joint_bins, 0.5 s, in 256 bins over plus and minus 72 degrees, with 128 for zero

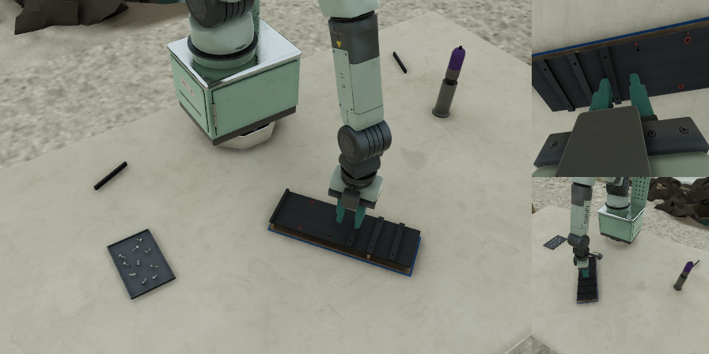R joints -8 52 -4 109 9 20 53, 453 11 62, -1 0 -100, -82 -57 1, 28. Camera 944 -499 898, -59 36 -72, 53 85 -1

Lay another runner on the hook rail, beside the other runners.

147 114 131 157 126 112 116 75
